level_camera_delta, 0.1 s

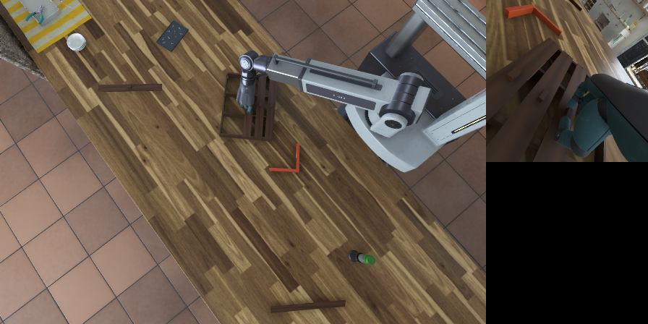R 5 1394 564, -1 100 2, -12 2 -99, 0, tips 18 33 104, 19 63 104, 7 33 70, -8 28 65, -16 31 56. Base. Camera 1434, -2 98 21, 100 2 0

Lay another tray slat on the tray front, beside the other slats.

R500500500500500500503t500496500i500502500m500500500r500500500l500500501
